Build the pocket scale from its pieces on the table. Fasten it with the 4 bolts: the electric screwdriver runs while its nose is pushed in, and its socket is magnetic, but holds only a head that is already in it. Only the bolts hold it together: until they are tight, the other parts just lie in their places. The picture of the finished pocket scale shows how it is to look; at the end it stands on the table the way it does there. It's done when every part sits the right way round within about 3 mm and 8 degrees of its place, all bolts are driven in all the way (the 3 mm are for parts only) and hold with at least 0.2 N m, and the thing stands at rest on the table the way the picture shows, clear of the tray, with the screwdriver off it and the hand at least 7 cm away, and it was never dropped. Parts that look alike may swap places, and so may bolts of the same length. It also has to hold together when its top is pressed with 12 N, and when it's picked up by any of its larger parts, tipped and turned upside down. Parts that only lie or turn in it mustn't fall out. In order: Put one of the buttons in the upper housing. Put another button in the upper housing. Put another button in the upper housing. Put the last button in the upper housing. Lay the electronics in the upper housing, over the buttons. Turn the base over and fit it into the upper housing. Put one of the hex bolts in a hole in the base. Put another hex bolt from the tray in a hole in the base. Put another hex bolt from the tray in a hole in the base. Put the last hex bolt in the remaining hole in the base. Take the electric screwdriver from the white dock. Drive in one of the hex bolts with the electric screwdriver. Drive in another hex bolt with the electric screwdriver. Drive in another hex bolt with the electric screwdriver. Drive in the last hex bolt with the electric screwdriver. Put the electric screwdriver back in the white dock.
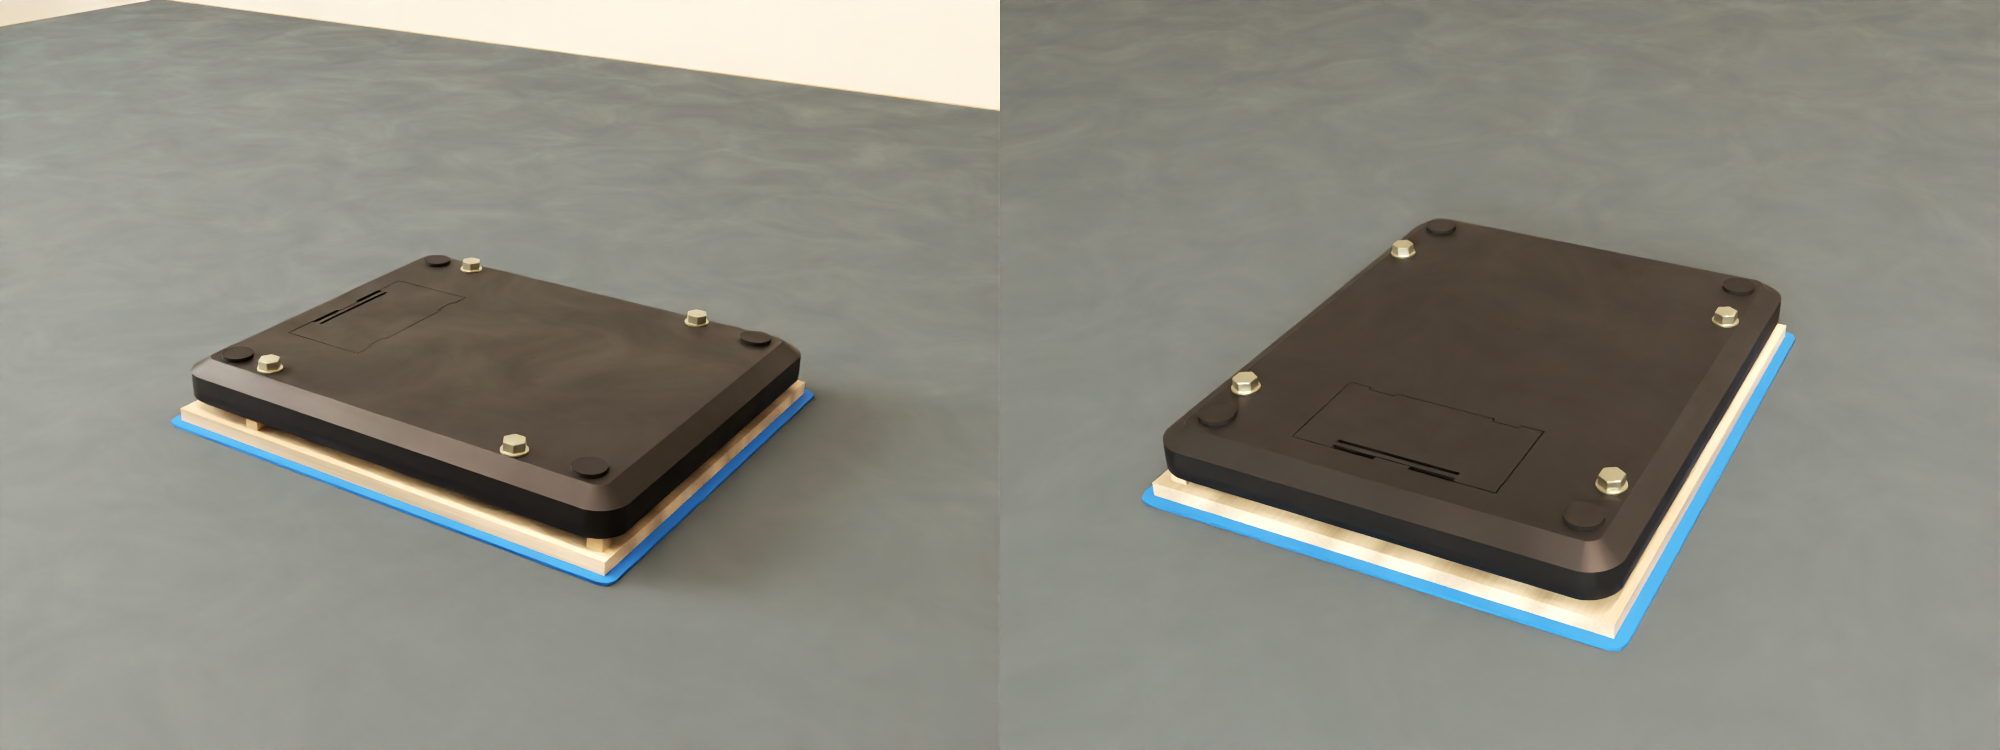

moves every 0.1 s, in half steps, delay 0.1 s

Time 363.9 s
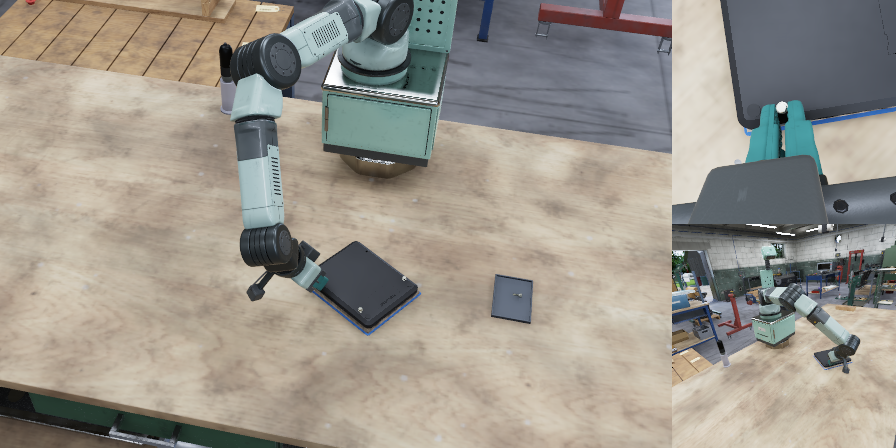C544 R504803525541582539570499428008e477704567

hold
R498502499
hold
R498502499
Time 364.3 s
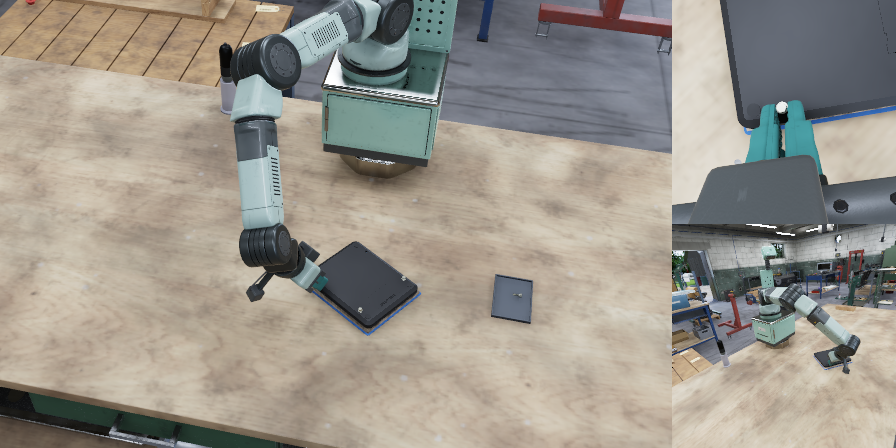C544 R504803525541582539570499428008e477705567

hold
hold
hold
hold
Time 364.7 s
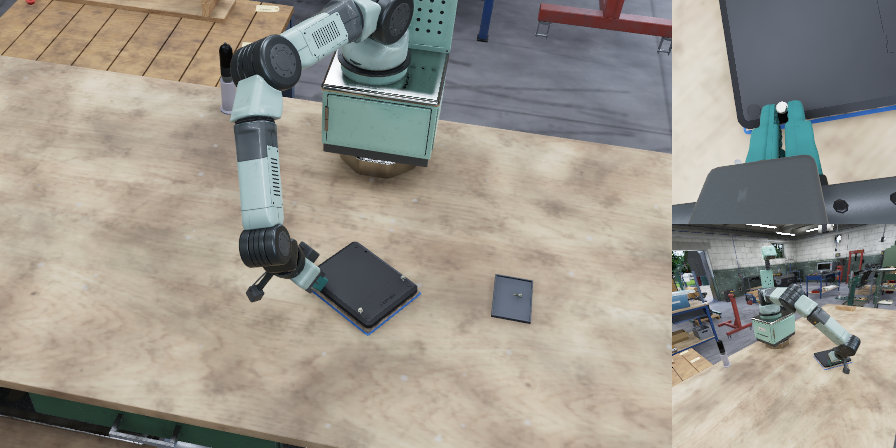C544 R504803525541582539570499428008e477705567

hold
hold
hold
hold
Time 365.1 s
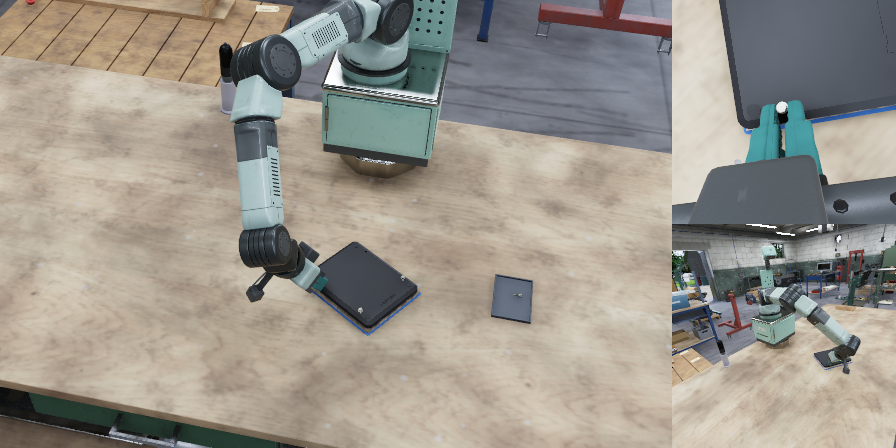C544 R504803525541582539570499428008e477705567

hold
hold
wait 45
R500502497
hold
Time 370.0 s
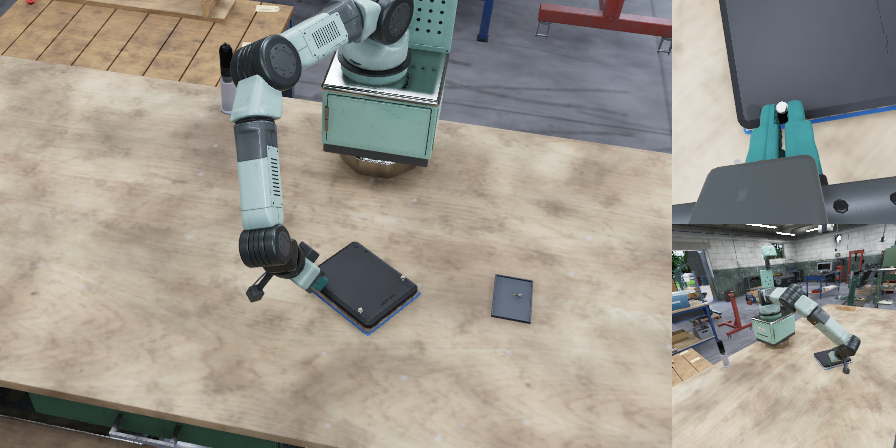C544 R504803525541582539570499428008e477705567

hold
R500500500
hold
hold
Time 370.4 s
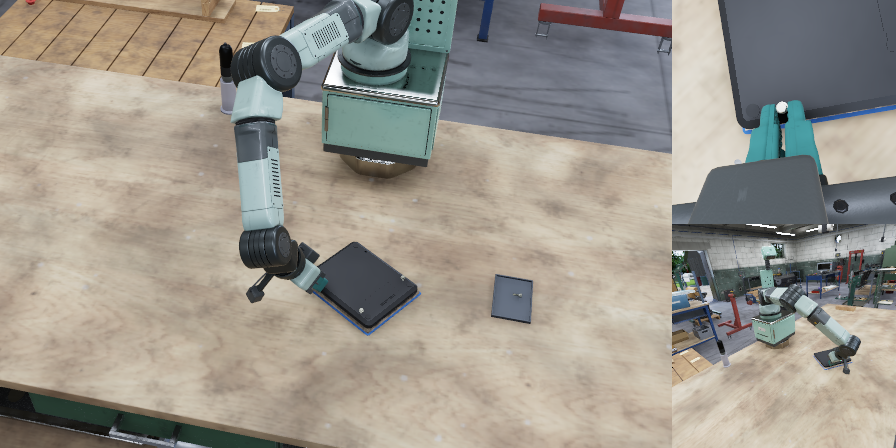C544 R504803525541582539570499428008e477705567

hold
hold
hold
hold
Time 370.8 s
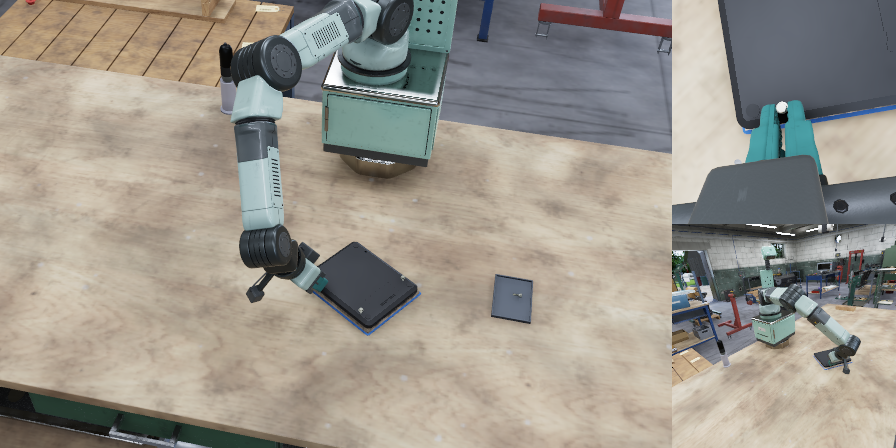C544 R504803525541582539570499428008e477705567

hold
Re506496495
hold
hold
hold
